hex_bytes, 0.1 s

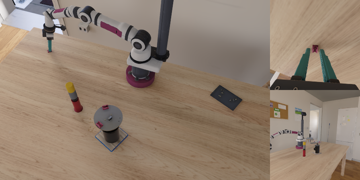R -551 1088 1105, -26 96 -8, 29 0 -96, 27. Camera 1118, 0 82 58, 100 1 0

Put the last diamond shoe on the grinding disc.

800801800800800800A88
